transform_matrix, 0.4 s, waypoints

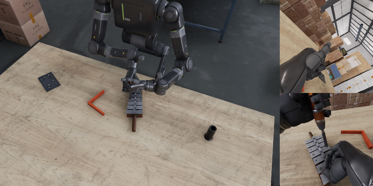R 376 156 48, 26 62 -74, 92 -39 1, 0, tips 18 39 105, 19 50 107, 7 45 64, -10 42 58, -22 41 52. L 451 103 228, -23 -95 20, -97 24 1, 0, tips 66 -94 79, 21 -35 68, 5 -30 62, -11 -30 62, -30 -50 74. Base. Camera 1167 517 1083, -58 -25 -77, -40 91 1
right matrix: 0.281 0.923 0.264 0.376 0.686 -0.385 0.617 0.156 0.671 0.008 -0.742 0.048; gripper: 0.000; thumb: 0.018 0.039 0.105; index: 0.019 0.050 0.107; middle: 0.007 0.045 0.064; ring: -0.010 0.042 0.058; little: -0.022 0.041 0.052
left matrix: 0.053 -0.971 -0.231 0.451 0.195 0.237 -0.952 0.103 0.979 0.005 0.202 0.228; gripper: 0.000; thumb: 0.066 -0.094 0.079; index: 0.021 -0.035 0.068; middle: 0.005 -0.030 0.062; ring: -0.011 -0.030 0.062; little: -0.030 -0.050 0.074
base: 0.000 0.000 0.000

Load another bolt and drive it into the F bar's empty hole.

right matrix: 0.283 0.922 0.263 0.377 0.689 -0.386 0.614 0.156 0.668 0.007 -0.744 0.045; thumb: 0.018 0.042 0.104; index: 0.020 0.048 0.106; ring: -0.011 0.042 0.058; little: -0.021 0.041 0.053
left matrix: 0.095 -0.972 -0.215 0.459 0.207 0.230 -0.951 0.106 0.974 0.046 0.223 0.230; thumb: 0.063 -0.096 0.079; index: 0.021 -0.036 0.065; middle: 0.005 -0.033 0.058; ring: -0.011 -0.032 0.059
